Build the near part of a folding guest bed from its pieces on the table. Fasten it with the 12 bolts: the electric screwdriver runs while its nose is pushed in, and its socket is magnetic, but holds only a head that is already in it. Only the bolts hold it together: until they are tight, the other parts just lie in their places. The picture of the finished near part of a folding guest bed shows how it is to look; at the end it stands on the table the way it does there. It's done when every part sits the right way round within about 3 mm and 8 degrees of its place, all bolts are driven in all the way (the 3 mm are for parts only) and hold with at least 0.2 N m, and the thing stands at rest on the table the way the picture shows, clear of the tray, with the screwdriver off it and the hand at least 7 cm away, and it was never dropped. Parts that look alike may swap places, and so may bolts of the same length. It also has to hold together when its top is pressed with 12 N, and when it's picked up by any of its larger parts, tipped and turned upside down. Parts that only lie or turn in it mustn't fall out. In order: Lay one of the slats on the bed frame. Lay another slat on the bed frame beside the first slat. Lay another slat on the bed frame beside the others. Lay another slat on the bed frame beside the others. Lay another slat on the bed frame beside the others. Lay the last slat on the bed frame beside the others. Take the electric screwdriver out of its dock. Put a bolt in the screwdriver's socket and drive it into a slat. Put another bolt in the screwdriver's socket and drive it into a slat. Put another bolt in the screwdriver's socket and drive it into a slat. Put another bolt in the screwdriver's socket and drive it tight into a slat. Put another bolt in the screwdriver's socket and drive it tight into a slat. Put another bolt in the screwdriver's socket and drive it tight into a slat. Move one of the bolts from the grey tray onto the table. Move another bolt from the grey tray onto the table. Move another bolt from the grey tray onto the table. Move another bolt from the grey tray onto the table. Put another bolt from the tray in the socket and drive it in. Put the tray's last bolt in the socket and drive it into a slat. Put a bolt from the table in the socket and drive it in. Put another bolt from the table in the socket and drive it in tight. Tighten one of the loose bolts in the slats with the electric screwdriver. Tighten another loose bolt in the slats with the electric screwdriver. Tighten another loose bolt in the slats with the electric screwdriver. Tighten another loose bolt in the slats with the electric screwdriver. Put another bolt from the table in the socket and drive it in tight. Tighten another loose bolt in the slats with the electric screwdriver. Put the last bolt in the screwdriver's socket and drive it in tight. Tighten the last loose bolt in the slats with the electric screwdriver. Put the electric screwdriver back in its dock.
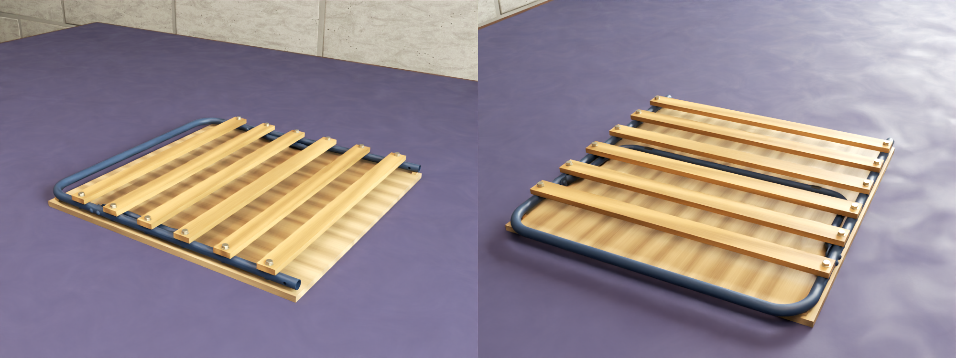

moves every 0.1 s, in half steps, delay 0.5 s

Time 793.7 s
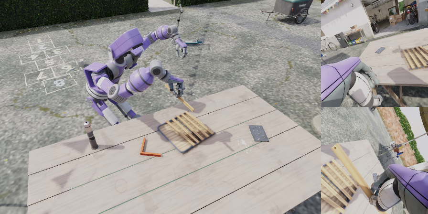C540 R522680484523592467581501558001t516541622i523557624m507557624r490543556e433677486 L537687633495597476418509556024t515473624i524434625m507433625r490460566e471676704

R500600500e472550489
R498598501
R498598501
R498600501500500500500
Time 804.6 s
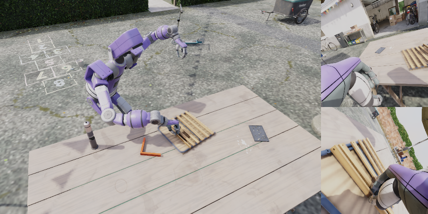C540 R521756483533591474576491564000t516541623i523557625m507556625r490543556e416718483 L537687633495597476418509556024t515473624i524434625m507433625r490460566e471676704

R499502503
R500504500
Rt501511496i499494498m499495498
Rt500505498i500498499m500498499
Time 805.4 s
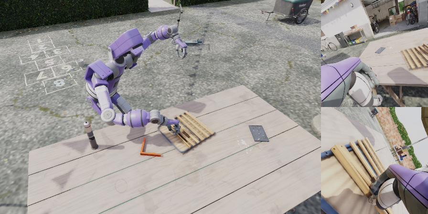C540 R521756483532591473578492563000t516541623i523557625m507557625r490543556e415718483 L537687633495597476418509556024t515473624i524434625m507433625r490460566e471676704

Rt500495500i500504500m500504500
Rt499493500i500504500m500504500r500498504
Rr500499505
Rt499496500m499502500r500499505
Rt499498501r500499505
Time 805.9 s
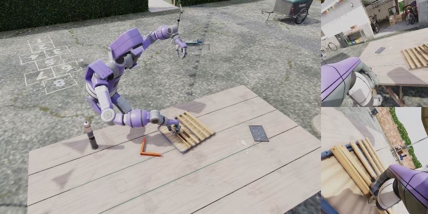C540 R521756483532591473578492563006t516539624i524559625m507559625r490543556e415718483 L537687633495597476418509556024t515473624i524434625m507433625r490460566e471676704

R501496502r500499505
R501492502r500499504
R500490500
R498492496
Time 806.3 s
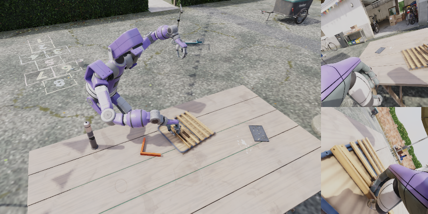C540 R521756484532591473578492563016t515532624i524563625m507563625r490542560e415718483 L537687633495597476418509556024t515473624i524434625m507433625r490460566e471676704

R496496495
R493498494
R493500494
R493500494
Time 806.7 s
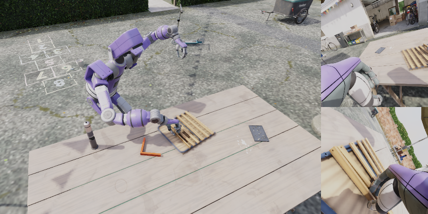C540 R521755484532591473577492563018t515531625i524563625m506564625r490541565e415717483 L537687633495597476418509556024t515473624i524434625m507433625r490460566e471676704

R493500494
R493500494
R494500496
R495498498t500498500i500502500m500501500
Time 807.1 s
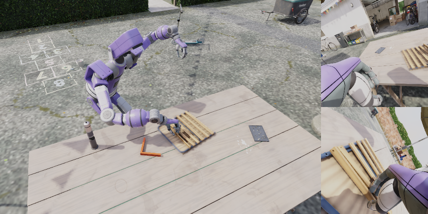C540 R520754483532591473578491563018t515531625i524563625m506564625r490541566e414717482 L537687633495597476418509556024t515473624i524434625m507433625r490460566e471676704

R495486498t500497500i500503500m500503500
R496474497t500497500
R499476498
hold
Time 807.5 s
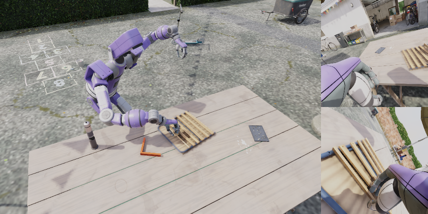C540 R519754482532591473578492563018t515531625i524563625m506564625r490541566e413717482 L537687633495597476418509556024t515473624i524434625m507433625r490460566e471676704

R500498500
hold
hold
hold
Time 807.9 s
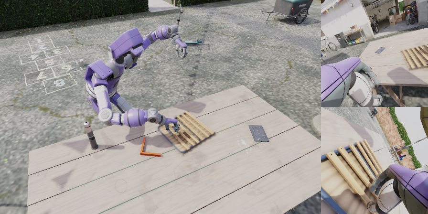C540 R518750481532591473578492563024t515528625i524566625m506566625r490541566e412716481 L537687633495597476418509556024t515473624i524434625m507433625r490460566e471676704

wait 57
R500492500
R502470499
R504446498
R504424498
R504412500498500501500
R506402499
R506400499498500501500e523448493
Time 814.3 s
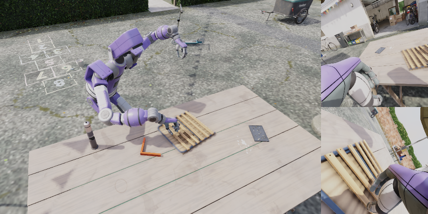C540 R518749481532591473578492563024t515527625i524566625m506566625r490541566e413715481 L537687633495597476418509556024t515473624i524434625m507433625r490460566e471676704

R508400498496500502500
R513398498496502502500
R517396499494502501500
R518398496492500502500
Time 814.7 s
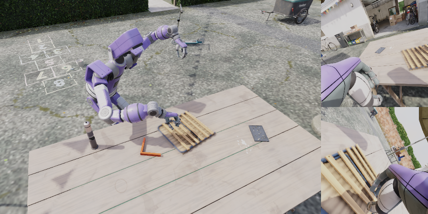C540 R519733481532591472578492563024t515527625i524566625m506567625r490541566e416707479 L537687633495597476418509556024t515473624i524434625m507433625r490460566e471676704

R522400494490500502500
R525406492488502503500
R530408493483502506500
R532416489477502507500
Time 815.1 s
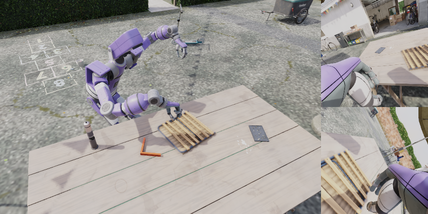C540 R521711481531590470578494562024t515527625i524566625m506567625r490541566e423696480 L537687633495597476418509556024t515473624i524434625m507433625r490460566e471676703

R532440483467504509500
R525464477457506512500
R508502474451506512500e508478512
R487532473448506512500 Le498498501
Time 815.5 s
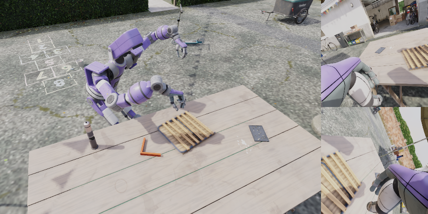C540 R526690479528588463578501562024t515527625i524566625m506567625r490541566e433681485 L537687633495597476418509556024t515473624i524434625m507433625r490460566e471676703

R464558471452504512500
R449574476459504511500
R438570481465504506500e437538450
R436566486469504506500
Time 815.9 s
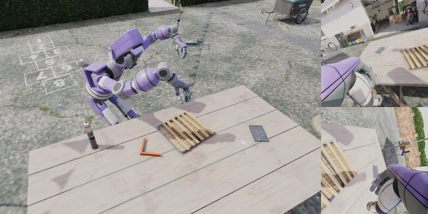C540 R531679474520578441579523557024t515527625i524566625m506567625r490541566e440671492 L537688633495597476418509556024t515473624i524434625m507433625r490460566e470675704

R441552488478502506500
R455540493485500505500
R475520494
hold
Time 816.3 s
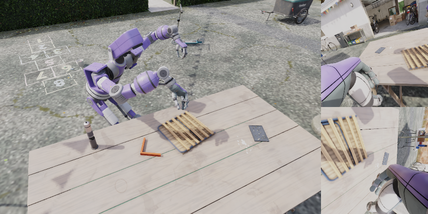C540 R523690468513555418578545543024t515527625i524566625m506567625r490541566e431679484 L537687633495597476418509556024t515473624i524434625m507433625r490460566e470676704

R500498500
hold
hold
B501502496
